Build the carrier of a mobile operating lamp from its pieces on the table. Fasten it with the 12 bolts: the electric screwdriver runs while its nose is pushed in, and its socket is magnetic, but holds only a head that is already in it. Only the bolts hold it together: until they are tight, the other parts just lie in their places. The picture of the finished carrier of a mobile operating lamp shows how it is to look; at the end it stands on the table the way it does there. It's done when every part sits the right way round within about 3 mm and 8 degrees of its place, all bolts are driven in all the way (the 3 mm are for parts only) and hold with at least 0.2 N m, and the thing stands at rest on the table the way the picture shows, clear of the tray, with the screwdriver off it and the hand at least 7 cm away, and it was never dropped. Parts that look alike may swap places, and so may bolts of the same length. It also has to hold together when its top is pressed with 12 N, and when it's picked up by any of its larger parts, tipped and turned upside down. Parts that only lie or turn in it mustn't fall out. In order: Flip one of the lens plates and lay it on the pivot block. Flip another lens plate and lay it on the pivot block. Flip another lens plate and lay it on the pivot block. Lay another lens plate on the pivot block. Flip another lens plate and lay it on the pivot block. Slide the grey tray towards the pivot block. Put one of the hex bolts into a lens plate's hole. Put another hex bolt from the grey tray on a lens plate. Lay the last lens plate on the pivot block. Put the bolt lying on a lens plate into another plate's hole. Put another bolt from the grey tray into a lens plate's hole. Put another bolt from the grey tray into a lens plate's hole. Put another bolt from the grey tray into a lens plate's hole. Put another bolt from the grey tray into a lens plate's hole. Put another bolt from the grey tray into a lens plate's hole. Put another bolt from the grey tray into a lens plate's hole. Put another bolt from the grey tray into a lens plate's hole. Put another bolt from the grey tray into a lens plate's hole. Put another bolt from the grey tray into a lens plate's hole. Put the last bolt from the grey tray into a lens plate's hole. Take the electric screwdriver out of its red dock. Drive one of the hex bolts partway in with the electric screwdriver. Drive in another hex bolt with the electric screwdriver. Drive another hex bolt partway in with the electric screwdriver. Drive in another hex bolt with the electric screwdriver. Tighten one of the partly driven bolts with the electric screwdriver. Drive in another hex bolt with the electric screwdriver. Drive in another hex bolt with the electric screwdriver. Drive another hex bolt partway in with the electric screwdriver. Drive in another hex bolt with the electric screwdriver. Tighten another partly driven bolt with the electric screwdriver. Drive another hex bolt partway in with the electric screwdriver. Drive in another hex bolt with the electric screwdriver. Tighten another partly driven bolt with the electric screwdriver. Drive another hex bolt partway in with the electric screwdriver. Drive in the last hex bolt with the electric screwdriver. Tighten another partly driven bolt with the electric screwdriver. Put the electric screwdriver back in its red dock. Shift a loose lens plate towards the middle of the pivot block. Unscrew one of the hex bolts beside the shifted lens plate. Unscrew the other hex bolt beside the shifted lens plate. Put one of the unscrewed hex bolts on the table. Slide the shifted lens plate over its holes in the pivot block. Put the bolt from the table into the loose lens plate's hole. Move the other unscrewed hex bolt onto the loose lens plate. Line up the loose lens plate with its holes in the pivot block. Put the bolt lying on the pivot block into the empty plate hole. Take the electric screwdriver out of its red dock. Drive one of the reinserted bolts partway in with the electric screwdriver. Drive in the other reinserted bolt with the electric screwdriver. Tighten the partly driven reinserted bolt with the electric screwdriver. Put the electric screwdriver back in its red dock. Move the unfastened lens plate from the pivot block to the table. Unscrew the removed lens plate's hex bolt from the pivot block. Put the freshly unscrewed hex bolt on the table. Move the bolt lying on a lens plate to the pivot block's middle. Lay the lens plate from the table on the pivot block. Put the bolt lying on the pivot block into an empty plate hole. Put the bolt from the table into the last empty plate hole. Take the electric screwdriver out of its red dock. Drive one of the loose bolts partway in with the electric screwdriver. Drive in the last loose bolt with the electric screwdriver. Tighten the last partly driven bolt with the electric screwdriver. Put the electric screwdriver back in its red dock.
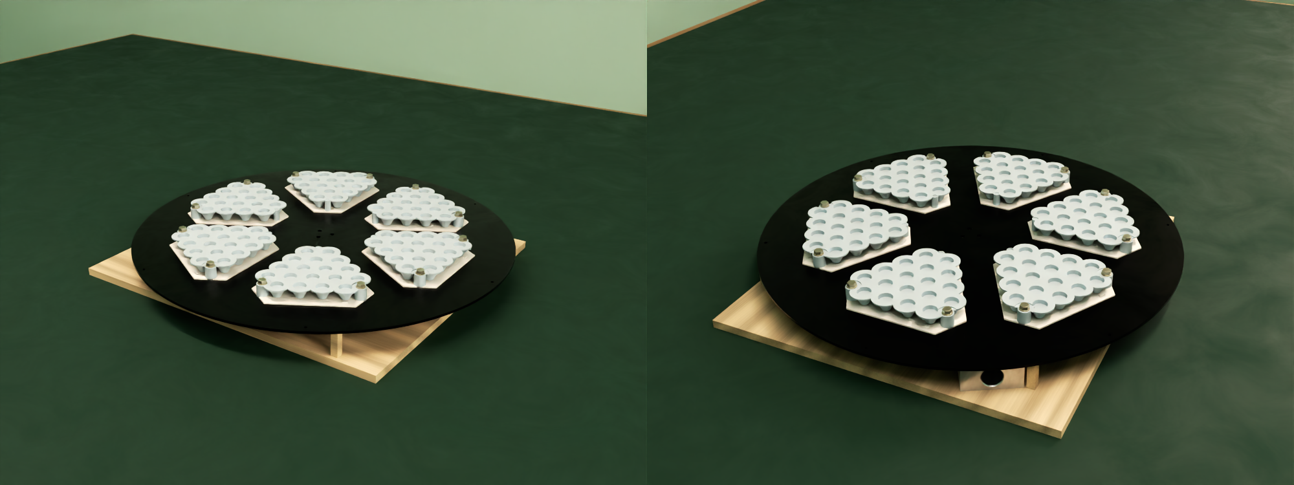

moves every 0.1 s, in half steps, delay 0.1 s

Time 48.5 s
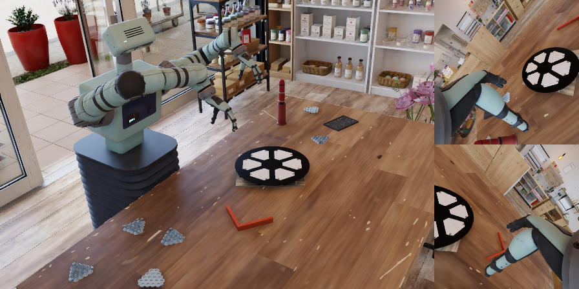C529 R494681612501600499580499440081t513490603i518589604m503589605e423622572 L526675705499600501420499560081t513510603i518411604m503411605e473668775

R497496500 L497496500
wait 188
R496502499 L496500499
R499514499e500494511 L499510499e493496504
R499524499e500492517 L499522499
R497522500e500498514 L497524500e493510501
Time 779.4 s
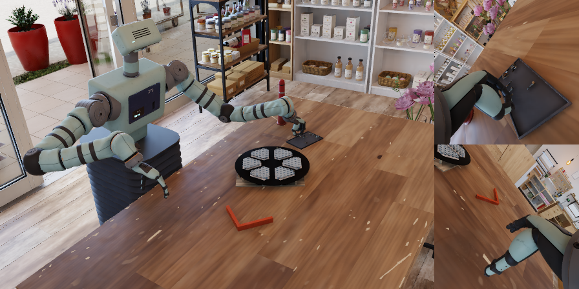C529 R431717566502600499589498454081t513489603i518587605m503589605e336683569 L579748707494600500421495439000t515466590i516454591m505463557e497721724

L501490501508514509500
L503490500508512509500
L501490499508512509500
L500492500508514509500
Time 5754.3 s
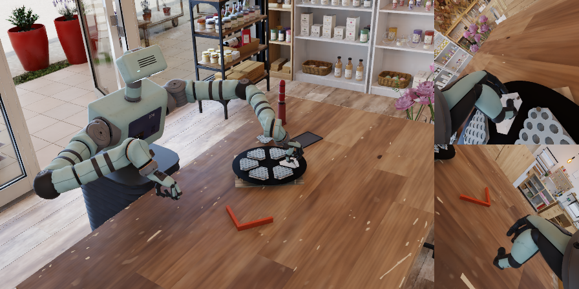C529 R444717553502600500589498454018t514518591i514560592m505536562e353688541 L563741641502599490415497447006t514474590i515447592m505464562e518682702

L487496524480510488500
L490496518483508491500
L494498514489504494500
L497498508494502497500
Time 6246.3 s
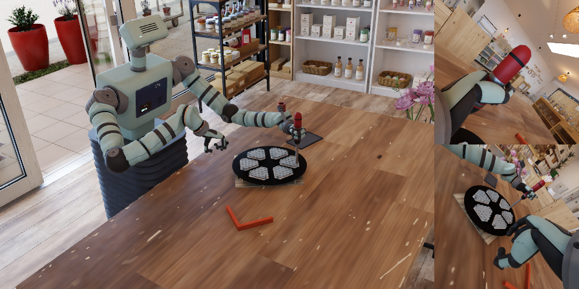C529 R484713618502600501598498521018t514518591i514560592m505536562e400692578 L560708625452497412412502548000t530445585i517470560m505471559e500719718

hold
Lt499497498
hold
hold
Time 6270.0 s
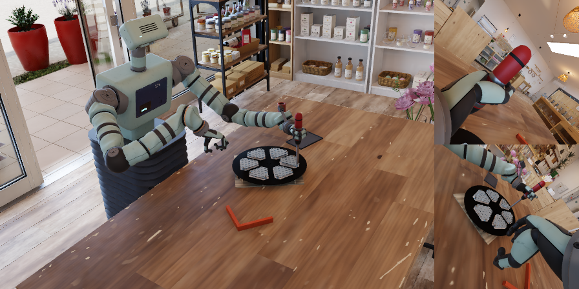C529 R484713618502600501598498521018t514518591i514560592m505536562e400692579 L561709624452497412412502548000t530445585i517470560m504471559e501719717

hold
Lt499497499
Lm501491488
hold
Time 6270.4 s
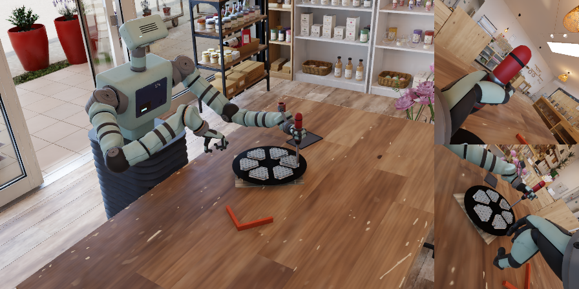C529 R484713618502600501598498521018t514518591i514560592m505536562e400692579 L561709624452497412412502548000t530445586i517470560m504471559e501719717

hold
hold
hold
hold
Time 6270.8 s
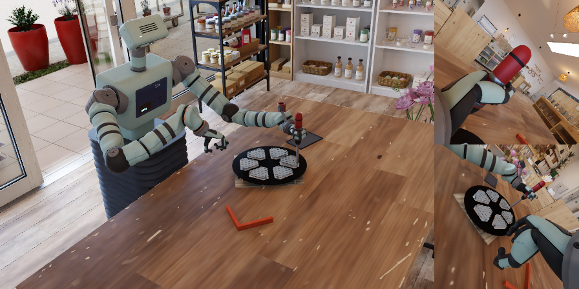C529 R484713618502600501598498521018t514518591i514560592m505536562e400692579 L561709624452497412412502548000t530446586i517470560m505471559e501719717

hold
hold
Lt498496497
hold
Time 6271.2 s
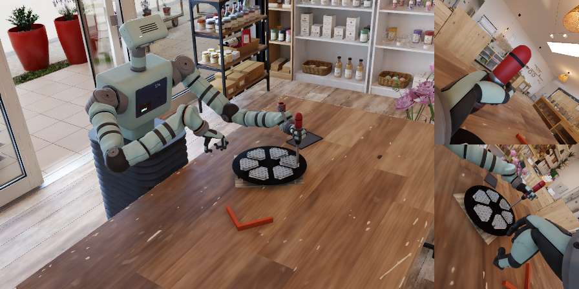C529 R484713618502600501598498521018t514518591i514560592m505536562e400692578 L561709624452497412412502548000t530445586i517470560m505471559e501719717

hold
hold
hold
hold
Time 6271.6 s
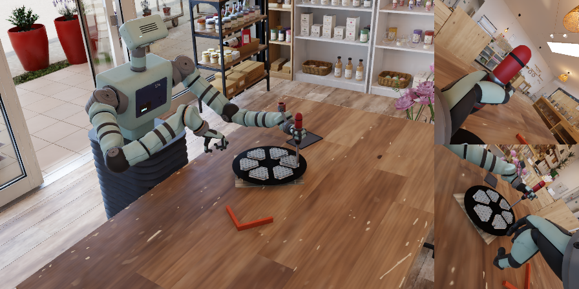C529 R484713618502600501598498521018t514518591i514560592m505536562e400692578 L561709624452497412412502548000t530445585i517470560m505471559e501719717

hold
hold
hold
hold
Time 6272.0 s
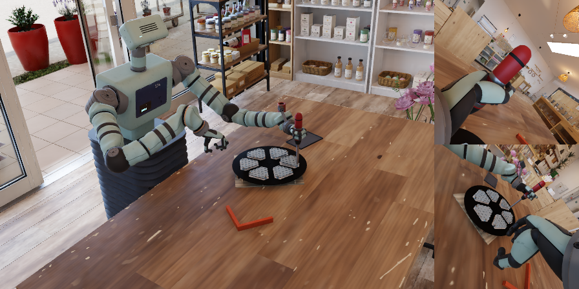C529 R484713618502600501598498521018t514518591i514560592m505536562e400692578 L561709624452497412412502548000t530445585i517470560m505471559e501719717

hold
hold
hold
Lt498497499
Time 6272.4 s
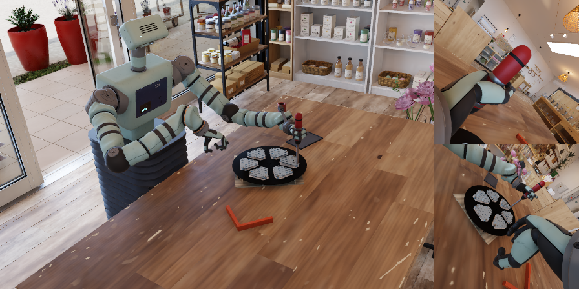C529 R484713618502600501598498521018t514518591i514560592m505536562e400692578 L561709624452497412412502548000t530445585i517470560m505471559e501719717

hold
Li501492486
Lm499491488
hold
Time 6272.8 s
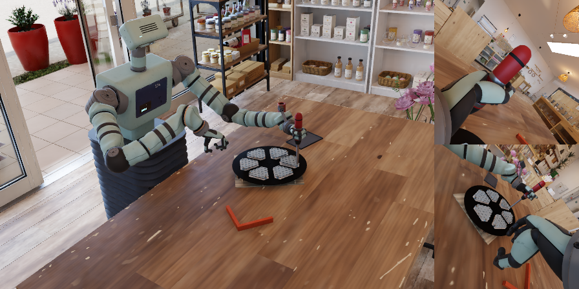C529 R484713618502600501598498521018t514518591i514560592m505536562e400692578 L561709624452497412412502548000t530445586i516470560m505471559e501719717

hold
hold
hold
Lm501491488
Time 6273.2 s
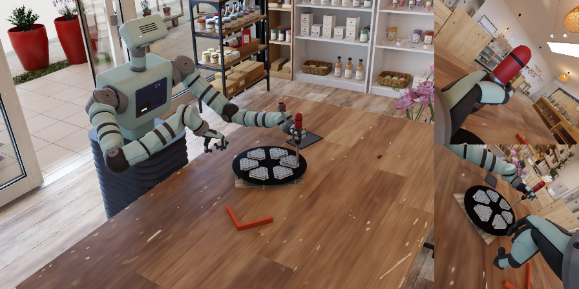C529 R484713618502600501598498521018t514518591i514560592m505536562e400692578 L561709624452497412412502548000t530445586i516470560m504471559e501719717

hold
hold
Lt499496497i502492486
hold
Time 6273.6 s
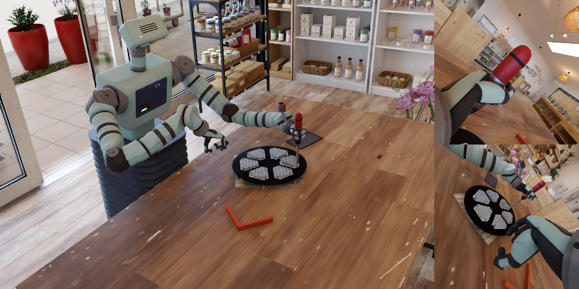C529 R484713618502600501598498521018t514518591i514560592m505536562e400692579 L561709624452497412412502548000t530445586i516470560m505471559e501719717

hold
hold
hold
hold
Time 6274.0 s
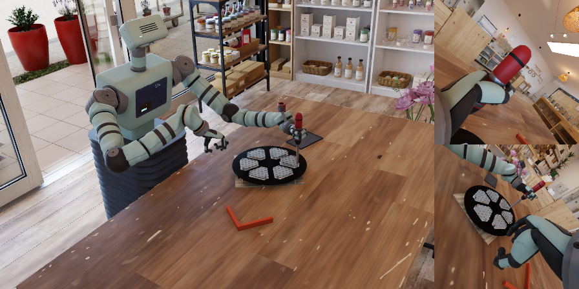C529 R484713618502600501598498521018t514518591i514560592m505536562e400692579 L561709624452497412412502548000t530445585i517470560m505471559e501719717

hold
hold
hold
hold
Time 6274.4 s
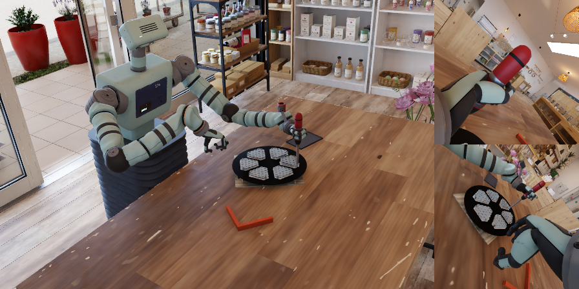C529 R484713618502600501598498521018t514518591i514560592m505536562e400692578 L561709624452497412412502548000t530445585i517470560m505471559e501719717

hold
Lt499497498
hold
hold
